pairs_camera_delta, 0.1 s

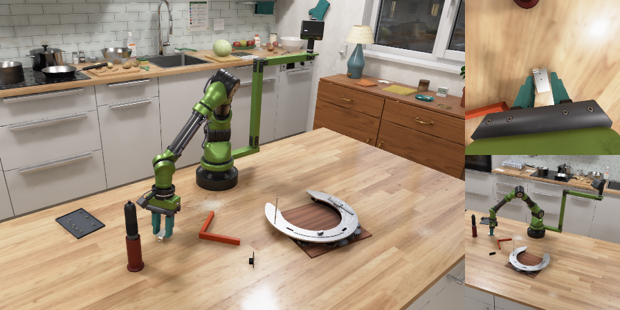R -217 237 1189, -8 94 33, -93 -19 33, 34. Camera 747, 3 -91 -42

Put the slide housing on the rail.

position x=+1 y=-17 z=-7 rotation rx=+1.6 ry=-2.1 rz=-1.9
